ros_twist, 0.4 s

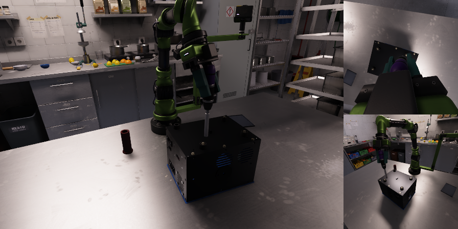R 469 -61 357, 39 13 -91, 34 -94 1, 35. Camera 886 -369 524, -83 38 -42, 43 90 -3

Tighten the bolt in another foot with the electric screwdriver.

twist: {linear: {x: 0.021, y: -0.035, z: -0.024}, angular: {x: 0.00, y: 0.00, z: 0.00}}
gripper: {position: 0.000}
